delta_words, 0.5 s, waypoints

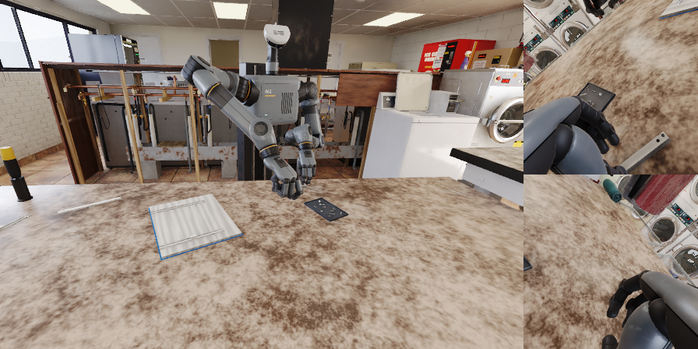R 81 361 682, -3 100 0, 68 2 -73, 10, tips 17 28 108, 26 65 109, 6 44 75, -13 41 67. L 201 442 1015, 0 100 0, -15 0 99, 26, tips 17 -26 123, 25 -68 125, 6 -68 124, -13 -40 66. Base. Camera 1245, 1 38 92, 100 -2 0

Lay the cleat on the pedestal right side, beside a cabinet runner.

R right 0 open 1t500500500i499500500m500500499r500500500 L right 3 down 28 away 2 ccw 1 close 1t500500500i500500500r500500500 B500500500
